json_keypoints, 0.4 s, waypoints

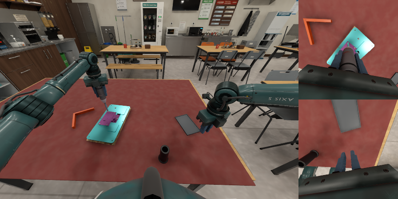R 399 -249 131, 1 -1 -100, 29 -96 1, 16. L 608 302 176, 0 -1 -100, 31 -95 1, 36. Base. Camera 116 2 525, 79 2 -61, 2 -100 0
{"right": {"points": [397.6, -248.2, 251.3, 393.7, -232.1, 131.1, 404.1, -266.3, 131.5]}, "left": {"points": [607.9, 302.6, 296.5, 616.4, 275.2, 176.6, 599.1, 328.4, 176.3]}, "base": [0.0, 0.0, 0.000]}

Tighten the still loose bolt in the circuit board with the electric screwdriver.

{"right": {"points": [397.2, -248.2, 251.8, 393.3, -232.1, 131.6, 403.8, -266.3, 132.0]}, "left": {"points": [608.4, 302.1, 287.1, 611.0, 291.3, 167.2, 604.8, 310.6, 167.1]}, "base": [-0.4, 0.3, 0.000]}
